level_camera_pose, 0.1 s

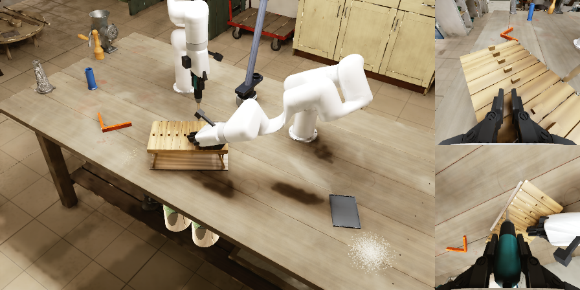R -72 821 1317, 1 100 0, 52 0 -85, 31. L -85 986 1189, -75 49 45, 51 0 86, 12. Camera 1126, 0 65 76, 100 0 0
R482705579501600500552500415031 L479747547425549545551500586012

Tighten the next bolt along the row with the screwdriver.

R482706579500600500552500415000 L479748547425550544551499586012
